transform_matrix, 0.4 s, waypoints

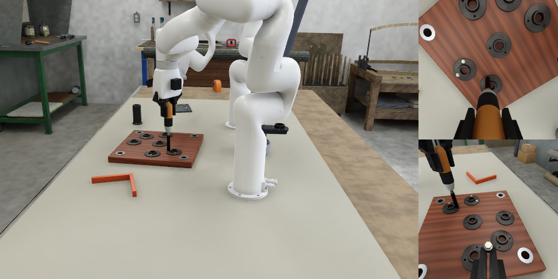R 393 -165 153, 22 84 -50, 97 -25 0, 3. L 342 81 190, 0 -1 -100, -65 -76 1, 31. Camera 164 1414 565, 2 -94 -34, -100 -3 2
right matrix: 0.128 0.968 0.217 0.393 0.487 -0.252 0.836 -0.165 0.864 -0.001 -0.504 0.153; gripper: 0.003
left matrix: 0.759 -0.651 -0.003 0.342 -0.651 -0.759 -0.011 0.081 0.005 0.010 -1.000 0.190; gripper: 0.031

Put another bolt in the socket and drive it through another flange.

right gripper: 0.000
left matrix: 0.759 -0.651 -0.010 0.342 -0.651 -0.759 -0.007 0.080 -0.004 0.012 -1.000 0.214; gripper: 0.020
